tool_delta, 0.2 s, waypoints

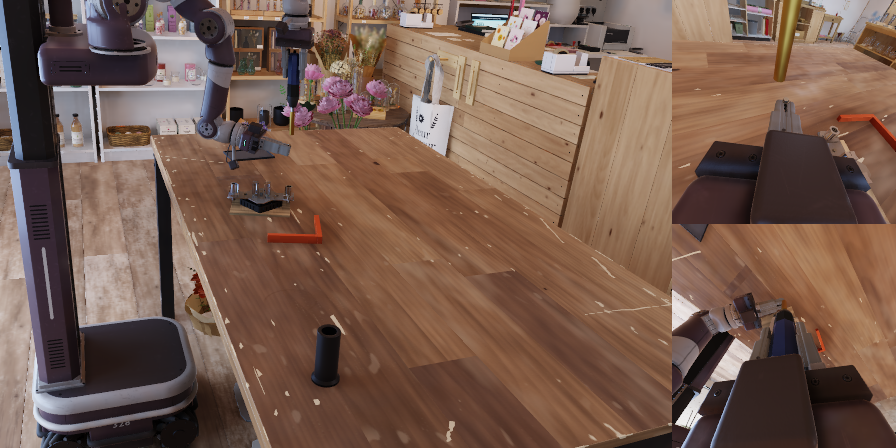R -90 327 1728, 1 100 4, 99 -1 -16, 35. L -104 539 1716, 97 20 -14, -14 0 -99, 3. Base. Camera 1426, 3 40 91, 100 -7 0

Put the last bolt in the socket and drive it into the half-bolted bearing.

R500500499500500500489 L500500500500500500497 B500500500
